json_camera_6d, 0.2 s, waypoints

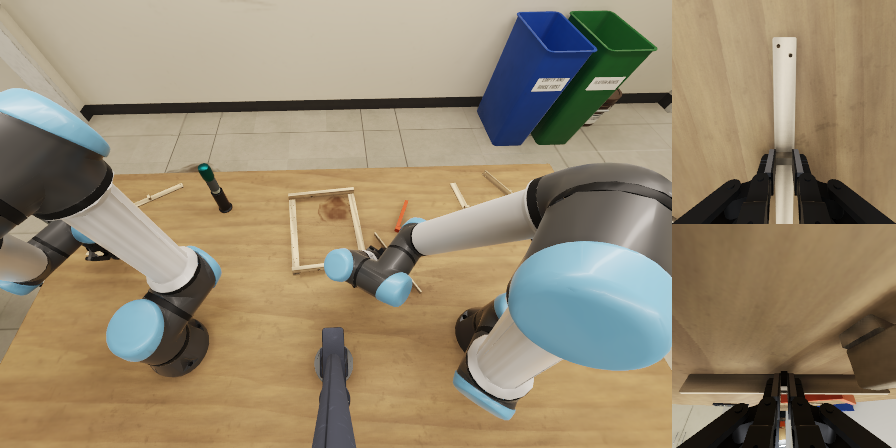R 167 124 892, 58 10 81, -52 -72 46, 7. L -698 87 912, 1 54 84, -12 84 -53, 17. Camera 850, 0 -53 -85
{"right": {"position": [0.167, 0.124, 0.892], "rotation": [-0.633, 0.684, 0.362, -0.517, -0.722, 0.461], "gripper": 0.007}, "left": {"position": [-0.698, 0.087, 0.912], "rotation": [0.993, 0.093, -0.069, -0.115, 0.840, -0.531], "gripper": 0.017}}

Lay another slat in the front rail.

{"right": {"position": [0.168, 0.115, 0.881], "rotation": [-0.656, 0.681, 0.325, -0.517, -0.719, 0.464], "gripper": 0.000}, "left": {"position": [-0.698, 0.087, 0.912], "rotation": [0.993, 0.093, -0.069, -0.116, 0.840, -0.530], "gripper": 0.000}}
